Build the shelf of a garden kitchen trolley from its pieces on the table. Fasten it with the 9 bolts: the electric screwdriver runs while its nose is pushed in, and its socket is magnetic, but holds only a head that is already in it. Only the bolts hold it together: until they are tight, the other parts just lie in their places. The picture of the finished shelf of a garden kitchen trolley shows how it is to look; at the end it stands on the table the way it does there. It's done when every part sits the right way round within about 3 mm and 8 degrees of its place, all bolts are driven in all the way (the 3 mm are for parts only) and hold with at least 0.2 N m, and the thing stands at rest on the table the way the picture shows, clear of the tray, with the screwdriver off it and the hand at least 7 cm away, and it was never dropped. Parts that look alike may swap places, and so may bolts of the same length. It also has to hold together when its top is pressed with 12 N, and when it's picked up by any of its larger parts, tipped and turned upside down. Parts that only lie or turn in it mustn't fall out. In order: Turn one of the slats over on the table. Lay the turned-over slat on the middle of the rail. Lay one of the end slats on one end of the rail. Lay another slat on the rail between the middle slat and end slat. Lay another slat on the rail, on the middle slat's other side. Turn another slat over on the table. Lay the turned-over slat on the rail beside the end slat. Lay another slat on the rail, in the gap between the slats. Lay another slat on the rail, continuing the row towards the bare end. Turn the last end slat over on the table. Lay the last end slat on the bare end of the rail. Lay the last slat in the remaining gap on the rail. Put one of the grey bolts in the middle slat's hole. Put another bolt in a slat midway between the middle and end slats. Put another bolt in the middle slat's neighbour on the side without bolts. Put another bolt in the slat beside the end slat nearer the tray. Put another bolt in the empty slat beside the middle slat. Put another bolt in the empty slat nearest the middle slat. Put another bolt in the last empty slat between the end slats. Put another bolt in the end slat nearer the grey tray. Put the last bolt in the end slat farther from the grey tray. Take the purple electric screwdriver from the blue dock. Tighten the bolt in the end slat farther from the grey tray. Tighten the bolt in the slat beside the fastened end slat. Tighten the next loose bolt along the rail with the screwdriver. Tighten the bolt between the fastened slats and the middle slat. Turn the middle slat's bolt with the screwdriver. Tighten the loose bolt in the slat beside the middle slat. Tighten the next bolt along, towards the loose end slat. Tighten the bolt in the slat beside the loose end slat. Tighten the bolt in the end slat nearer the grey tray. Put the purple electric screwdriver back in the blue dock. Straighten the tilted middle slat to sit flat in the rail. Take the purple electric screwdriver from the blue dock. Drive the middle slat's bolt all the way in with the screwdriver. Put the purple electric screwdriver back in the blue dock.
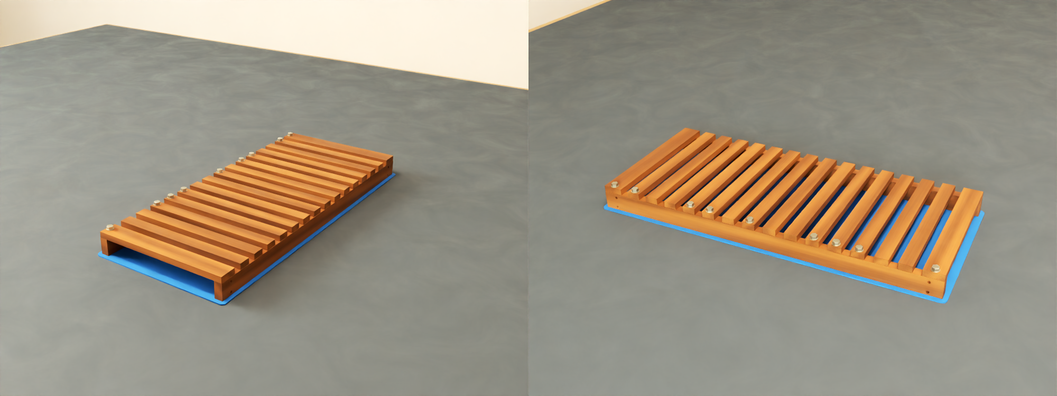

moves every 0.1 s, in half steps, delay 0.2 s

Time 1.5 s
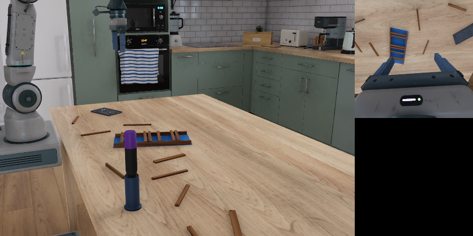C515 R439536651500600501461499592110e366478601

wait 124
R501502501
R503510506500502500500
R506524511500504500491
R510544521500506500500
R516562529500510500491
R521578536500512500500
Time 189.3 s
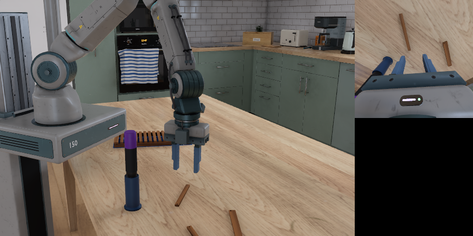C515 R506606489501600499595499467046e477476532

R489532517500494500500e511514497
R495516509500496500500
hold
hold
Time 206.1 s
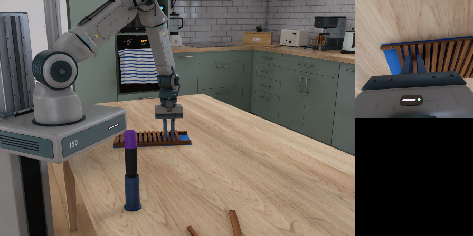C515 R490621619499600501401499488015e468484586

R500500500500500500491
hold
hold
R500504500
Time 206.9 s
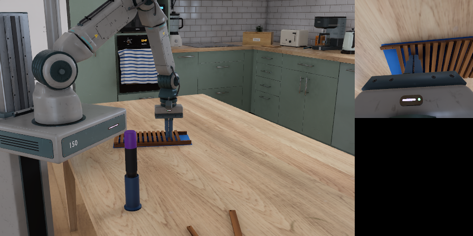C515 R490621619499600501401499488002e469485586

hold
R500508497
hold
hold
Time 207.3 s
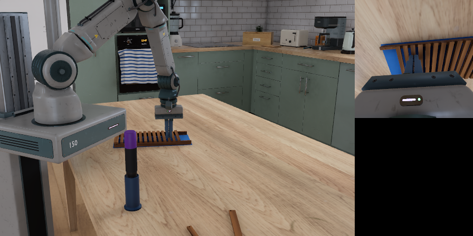C515 R490622619499600501401499488002e469485586

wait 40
R500500497
R500494497
R501480493
R504466484500500500506
R510462463
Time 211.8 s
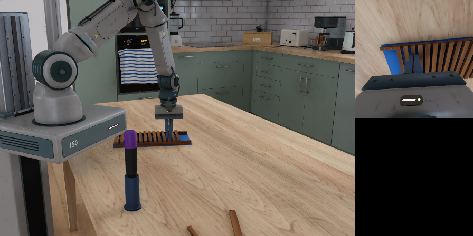C515 R490621619499600501401499488002e468483585

R517464444500502500504
R524470423
R529472409500504500503
R533476402
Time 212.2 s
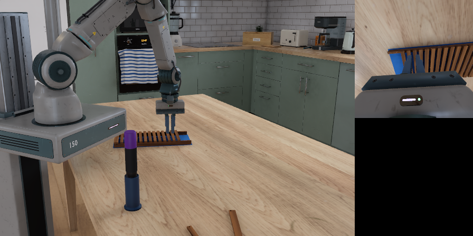C515 R493613610499600501401499489009e468477575

R533478399500502500503
R531480397499502501500
R531480397500504500504
R531484397500504500500
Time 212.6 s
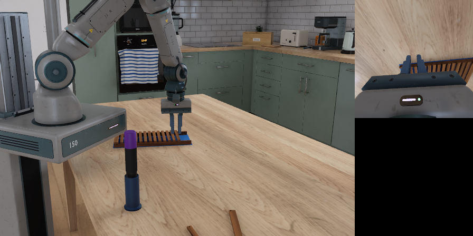C515 R500608589499600501400499491015e470472559

R533486399500502500504
R533492399499502501500
R533494399499504499504
R534498397499504499500
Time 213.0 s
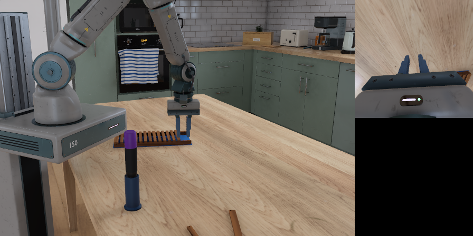C515 R506605567499600501400499493023e470470543

R537500397500504500503
R537504394e507514438
R533506396500502500503
R531508397
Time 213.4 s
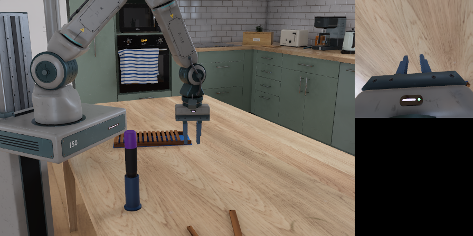C515 R513604545499600501400499496030e471471529

R534510397499502499503
R534514397500504500500
R534516397500504500503
R536516396
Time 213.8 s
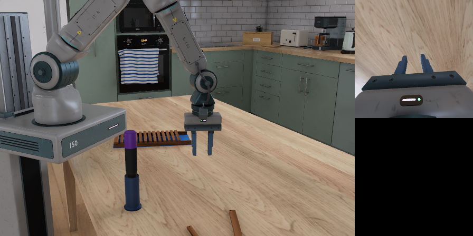C515 R520606523499600501400499497036e473476516

R536516396
R534516397499502499500
R533516399499502499507
R531516400500502500500
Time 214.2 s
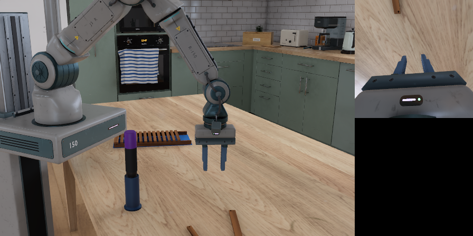C515 R528610501499600501400499498039e474484502

R530518402500502500500
R526516412
R521514423499502499500
R516510443
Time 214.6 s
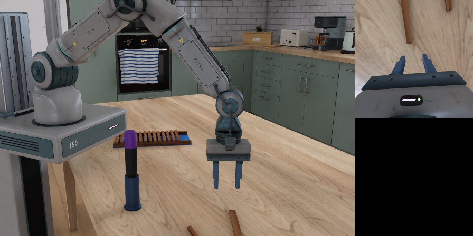C515 R534613480499600501400499500046e474494491

R509506462
R507502481
hold
R500500500
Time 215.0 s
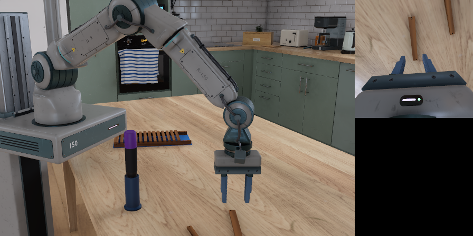C515 R537615469499600501400499501046e474499487

hold
hold
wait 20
R500500500499500501503
R500502503494500500500
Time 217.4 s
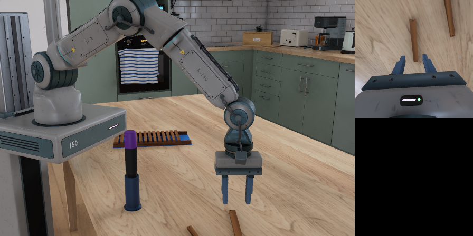C515 R537615469499600501400499501046e474499487

R502506504489500500494
R499508507479500499500
R497512509472500501496
R499514510466500501500
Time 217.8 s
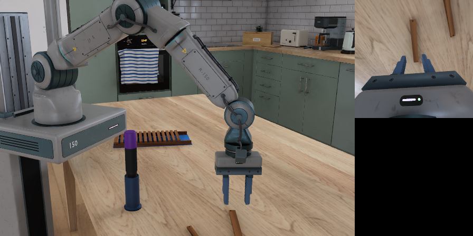C515 R537617469499600492400499501042e477497493

R499518510465500499496
R497518511465500499500
R496516513463500501497
R496516513463500501500
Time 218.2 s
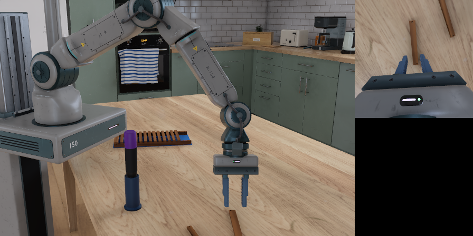C515 R536620471499595468400499501034e486497511

R497516511466500498500
R497516509473500499500
R499514507482500499500
R499514501
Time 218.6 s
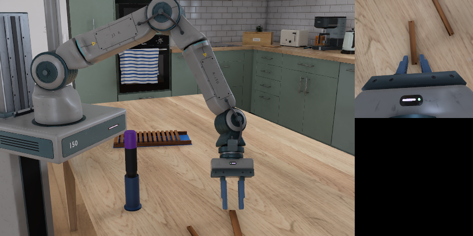C515 R536624474499585447400499501031e494503533

R500512500496500502503
R501510499
R500506500500500500495
hold
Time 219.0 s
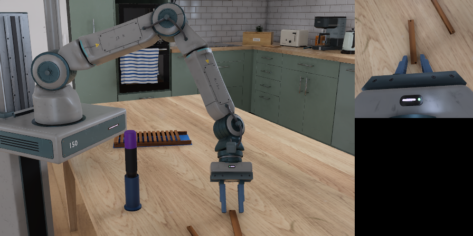C515 R536626474498582443400499502034e496506537

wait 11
R500502500
R500500500500500500487
hold
hold
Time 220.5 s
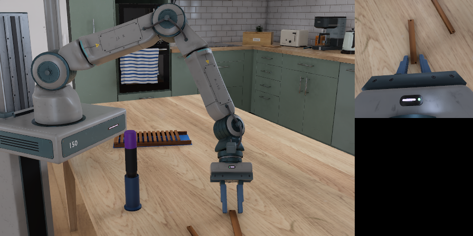C515 R536626474498582443400499502029e495506537

hold
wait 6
R500496500503500500500
R499488501508500500500
R500478503516500501500
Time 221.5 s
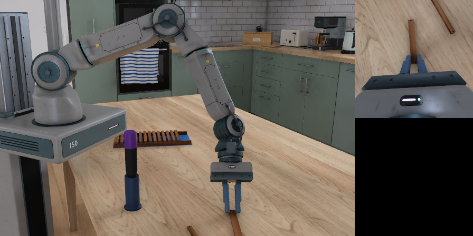C515 R536626475498583444400499502017e495506536

R499466504524500501500
R499460507531500499500
R499456510537500499500
R500456511538500500500
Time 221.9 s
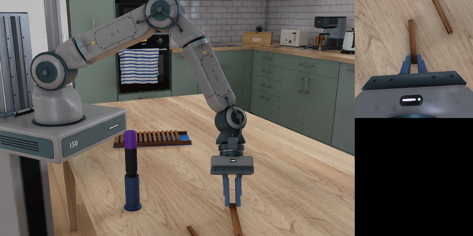C515 R536620476499591458400499502017e489496523

R502458510541500500500
R502462513541500500500
R500464511541500500500
R500466514541500500500
